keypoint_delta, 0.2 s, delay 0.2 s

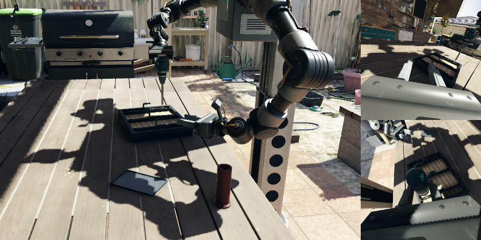R -75 317 1535, 11 63 -77, -99 0 -15, 36. L 19 412 1139, -85 2 53, 53 -1 85, 40. Base. Camera 543, 1 34 94, 100 -2 0

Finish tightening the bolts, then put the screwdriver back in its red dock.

R500502499490500499509500502 L500500499500500501500500501 B500500500
